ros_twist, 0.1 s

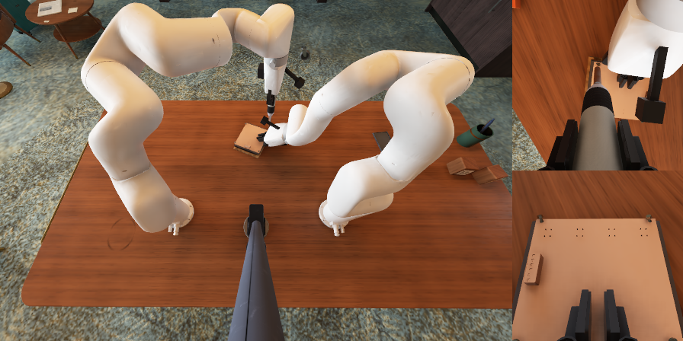R 412 -28 57, 31 71 -64, 92 -40 0, 10. L 466 -59 257, 0 0 -100, -96 26 0, 31. Camera -100 0 786, 42 0 -91, 0 -100 0

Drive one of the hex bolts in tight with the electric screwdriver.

right_twist: {linear: {x: 0.000, y: 0.000, z: 0.000}, angular: {x: 0.00, y: 0.00, z: 0.00}}
right_gripper: {position: 0.010}
left_twist: {linear: {x: 0.000, y: 0.000, z: 0.000}, angular: {x: 0.00, y: 0.00, z: 0.00}}
left_gripper: {position: 0.000}
